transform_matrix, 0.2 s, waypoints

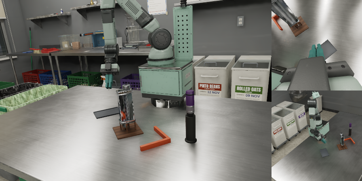R 263 -223 164, 57 21 -79, 37 -93 2, 6. Camera 1164 505 480, -81 -50 -29, -50 86 -9
matrix: 0.733 0.370 0.571 0.263 0.307 -0.929 0.208 -0.223 0.607 0.023 -0.794 0.164; gripper: 0.006

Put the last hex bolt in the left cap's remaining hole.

matrix: 0.791 0.397 0.466 0.293 0.362 -0.917 0.168 -0.220 0.494 0.036 -0.869 0.204; gripper: 0.000
